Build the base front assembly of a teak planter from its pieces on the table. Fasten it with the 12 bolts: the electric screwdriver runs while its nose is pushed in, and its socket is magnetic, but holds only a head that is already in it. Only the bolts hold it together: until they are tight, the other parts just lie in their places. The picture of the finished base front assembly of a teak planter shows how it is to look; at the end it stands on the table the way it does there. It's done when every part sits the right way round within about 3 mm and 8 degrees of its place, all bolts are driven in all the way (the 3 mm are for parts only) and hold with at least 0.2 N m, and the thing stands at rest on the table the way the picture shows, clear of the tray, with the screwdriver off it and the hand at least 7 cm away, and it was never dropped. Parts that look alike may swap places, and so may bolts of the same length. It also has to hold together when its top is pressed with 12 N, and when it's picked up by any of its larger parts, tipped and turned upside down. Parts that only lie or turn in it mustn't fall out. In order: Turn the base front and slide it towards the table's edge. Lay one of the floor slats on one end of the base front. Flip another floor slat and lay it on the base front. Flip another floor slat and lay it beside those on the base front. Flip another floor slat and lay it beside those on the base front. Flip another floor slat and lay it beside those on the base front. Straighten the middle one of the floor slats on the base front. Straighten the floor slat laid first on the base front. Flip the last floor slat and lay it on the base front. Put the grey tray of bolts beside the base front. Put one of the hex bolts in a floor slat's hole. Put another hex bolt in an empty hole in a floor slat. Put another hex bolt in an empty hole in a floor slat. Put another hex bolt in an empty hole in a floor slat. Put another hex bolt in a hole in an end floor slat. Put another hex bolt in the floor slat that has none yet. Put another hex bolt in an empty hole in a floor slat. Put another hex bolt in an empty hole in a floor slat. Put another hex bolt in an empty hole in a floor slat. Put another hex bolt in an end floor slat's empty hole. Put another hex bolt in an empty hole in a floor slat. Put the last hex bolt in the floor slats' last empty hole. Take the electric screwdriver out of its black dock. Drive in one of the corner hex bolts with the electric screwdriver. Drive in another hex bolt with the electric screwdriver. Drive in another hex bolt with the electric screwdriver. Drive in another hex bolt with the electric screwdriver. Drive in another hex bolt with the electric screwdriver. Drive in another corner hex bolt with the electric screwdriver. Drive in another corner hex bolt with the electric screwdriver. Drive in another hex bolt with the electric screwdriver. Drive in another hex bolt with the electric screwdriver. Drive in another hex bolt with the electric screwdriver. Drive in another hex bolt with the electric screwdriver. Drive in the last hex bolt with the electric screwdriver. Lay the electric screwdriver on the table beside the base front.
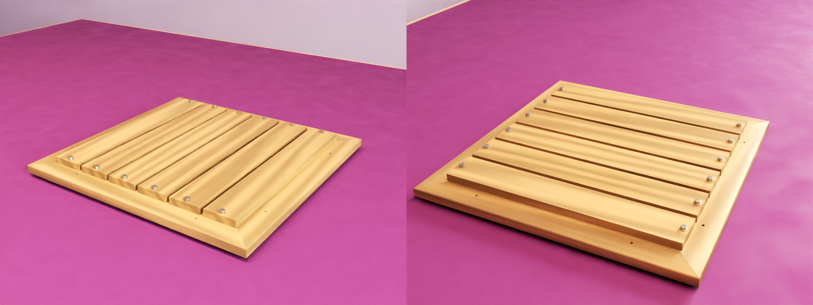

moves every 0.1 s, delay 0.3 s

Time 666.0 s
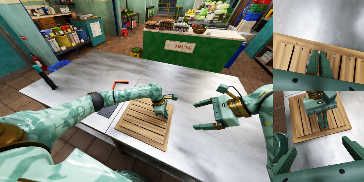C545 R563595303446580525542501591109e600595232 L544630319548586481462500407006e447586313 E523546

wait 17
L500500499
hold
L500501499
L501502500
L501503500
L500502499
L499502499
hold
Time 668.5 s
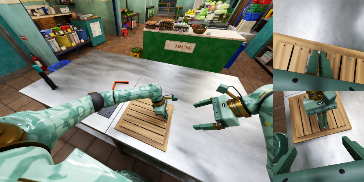C545 R563595303446580525542501591109e600595232 L544631319548586481462500408006e447586312 E523546

L499501500
L500501500
L500501500
L500502499
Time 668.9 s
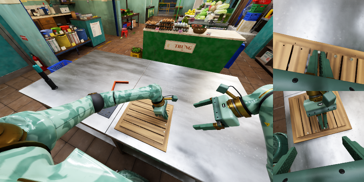C545 R563595303446580525542501591109e600595232 L544631319548586481462501408006e447586312 E523546

hold
L500503500
L499502500
hold
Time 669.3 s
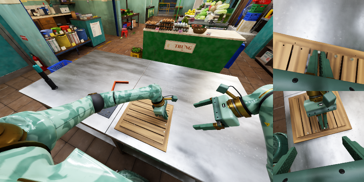C545 R563595303446580525542501591109e600595232 L544632319548586481462500408006e447587312 E523546

hold
hold
hold
hold
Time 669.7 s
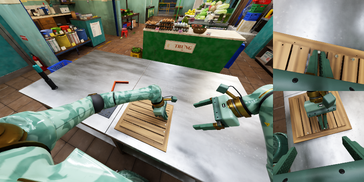C545 R563595303446580525542501591109e600595232 L544633319548586481462500408006e447587312 E523546

hold
hold
hold
hold
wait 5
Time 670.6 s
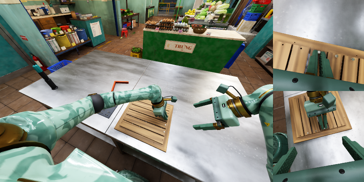C545 R563595303446580525542501591109e600595232 L544633319548586481462500408006e447587312 E523546

hold
hold
hold
hold
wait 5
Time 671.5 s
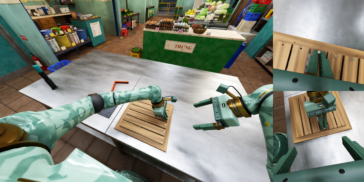C545 R563595303446580525542501591109e600595232 L544633319548586481462500408006e447587312 E523546

hold
hold
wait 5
L500500500500500500514
L500500500500500500504
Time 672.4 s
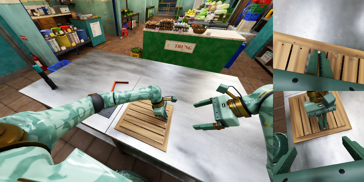C545 R563595303446580525542501591109e600595232 L544633319548586481462500408006e447587312 E523546

L500498499
L500495499
L500491499
L499487499
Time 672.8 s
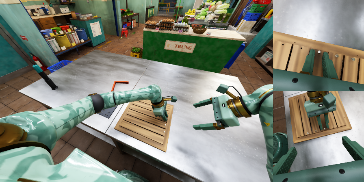C545 R563595303446580525542501591109e600595232 L544633319548586481462500408010e447587312 E523546

L494485501501500502500
L484487506503500507500
L471492511505500512500
L458497516507500518500
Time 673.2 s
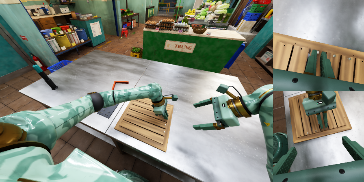C545 R563595303446580525542501591109e600595232 L543628319547586481462501407010e446585313 E523546

L450501518508500521500
L448501517509500522500e488481510
L449502517509500522500
L448503520509500523500
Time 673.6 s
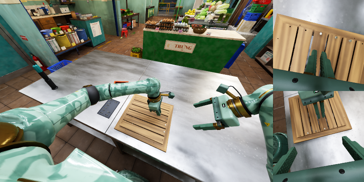C545 R563595303446580525542501591109e600595232 L527627325526596490462501407010e441577318 E523546

L445503522509500524500
L444502522509500525500
L446501521509500524500
L449500519509499523500
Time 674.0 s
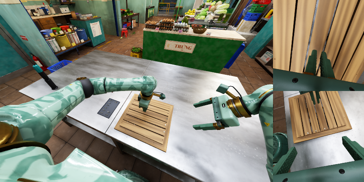C545 R563595303446580525542501591109e600595232 L505628333494600503462500407010e436569322 E523546

L450500518509499523500
L448499517510500523500
L447498517510500524500
L447498516510500524500
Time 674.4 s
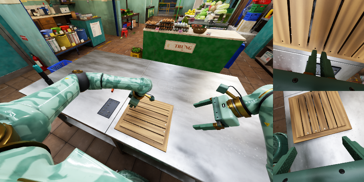C545 R563595303446580525542501591109e600595232 L483629341462591515463500407010e433563324 E523546

L452500515509500522500e498497500
L462504511507500517500
L473507507505500512500
L485508504
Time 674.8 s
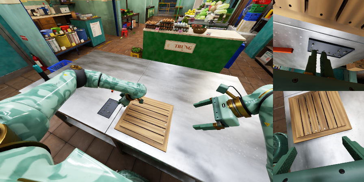C545 R563595303446580525542501591109e600595232 L464629347438574525463500407010e432559325 E523546

L494506501501500503500
hold
hold
hold
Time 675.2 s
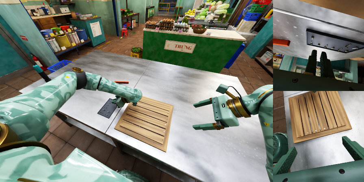C545 R563595303446580525542501591109e600595232 L454632350428563529463500407010e431561324 E523546

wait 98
L499500500
L497503501500499500500
L493506503
L488510505500498499500
L484512506500497499500
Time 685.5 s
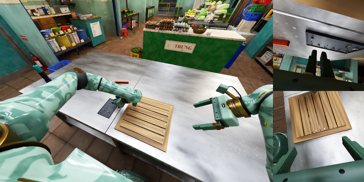C545 R563595303446580525542501591109e600595232 L454633350427562529463500407010e431562324 E523546

L484512506
L488509505500498500500
L492506503
L495503501
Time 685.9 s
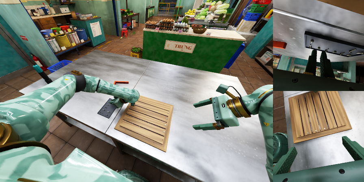C545 R563595303446580525542501591109e600595232 L448637352427563526466500406010e428565322 E523546

L497502500
hold
hold
L500501500500500499490
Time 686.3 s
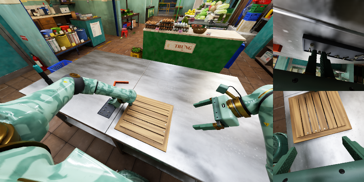C545 R563595303446580525542501591109e600595232 L445639353426563525467500405010e426567321 E523546

hold
L500501499500500500500
hold
hold
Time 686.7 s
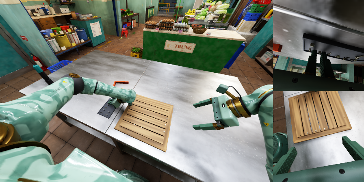C545 R563595303446580525542501591109e600595232 L445640354427563526467501405010e426567322 E523546

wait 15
L500498499
L500495499
L501489499500500499500
L503483498499500498500
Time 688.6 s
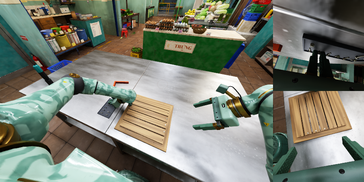C545 R563595303446580525542501591109e600595232 L445639353427563526467500405006e426567322 E523546

L513483496498500495500
L527487494496501490500
L540493491494501485500e505499502
L547496488493501482500
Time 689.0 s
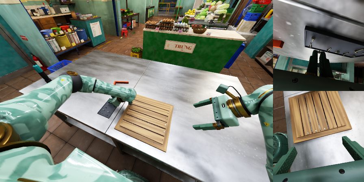C545 R563595303446580525542501591109e600595232 L446634353428565525467500406006e425562323 E523546

L551499486493501480500
L551498486493501480500
L552498485492501480500
L553498486492501479500
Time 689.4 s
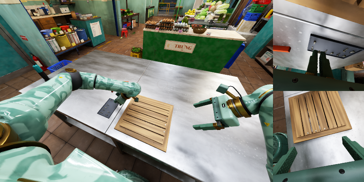C545 R563595303446580525542501591109e600595232 L464631349445581520466500406006e428562323 E523546

L555498487493502478500
L556498487493502478500
L556499486493501478500
L555498486493501478500
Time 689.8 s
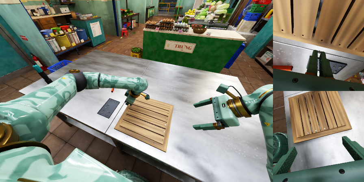C545 R563595303446580525542501591109e600595232 L486630343472595511465500406006e432565323 E523546

L555496485493501478500e513518493
L553494485493501479500
L552494486494502479500
L553495486494502479500
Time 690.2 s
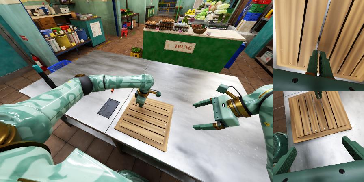C545 R563595303446580525542501591109e600595232 L510629337502600501463502407006e439571321 E523546

L552497487494501479500
L548498489495500480500
L538503492496500484500
L526509495497501490500
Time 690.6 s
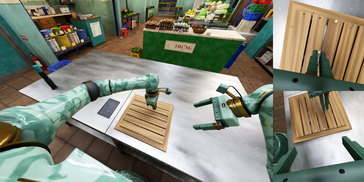C545 R563595303446580525542501591109e600595232 L533626332531595491462504408006e446577318 E523546

L514512498499500495500
L505510499
L500507499500500499500
hold
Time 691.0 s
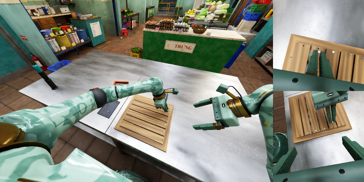C545 R563595303446580525542501591109e600595232 L547628329549586486462506408006e451583314 E523546

hold
hold
hold
hold
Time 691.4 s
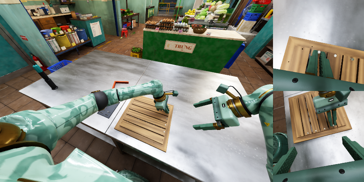C545 R563595303446580525542501591109e600595232 L548631329550585486462507408006e451584313 E523546

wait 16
L500500500
hold
hold
L500502499
L501503499
L500503500
hold
L499501500
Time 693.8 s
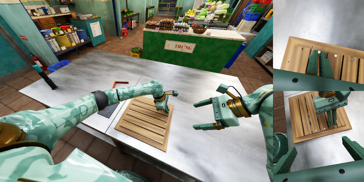C545 R563595303446580525542501591109e600595232 L548631329550585486462507408006e452584313 E523546

L500501500
hold
hold
L499501500
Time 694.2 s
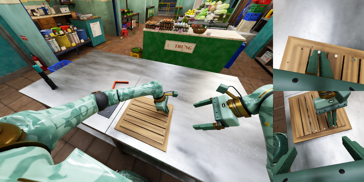C545 R563595303446580525542501591109e600595232 L548632329550585485462507408006e452585313 E523546

hold
L499501500
L500501500
hold
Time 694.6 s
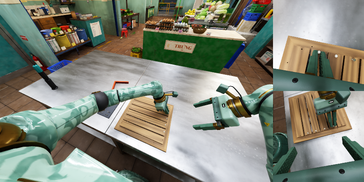C545 R563595303446580525542501591109e600595232 L548633329550585485462507408006e452585313 E523546

hold
hold
hold
hold
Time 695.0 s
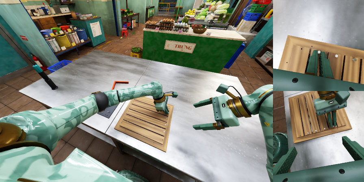C545 R563595303446580525542501591109e600595232 L548633329550585486462507408006e452585312 E523546

hold
hold
hold
hold
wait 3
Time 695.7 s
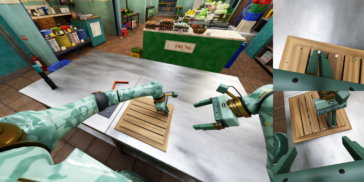C545 R563595303446580525542501591109e600595232 L548633329550585486462507408006e452585312 E523546

hold
hold
hold
hold
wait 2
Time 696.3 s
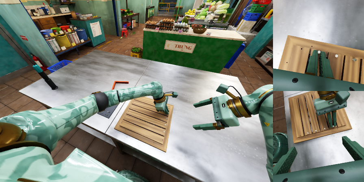C545 R563595303446580525542501591109e600595232 L548633329550585486462507408006e452585312 E523546

hold
hold
hold
hold
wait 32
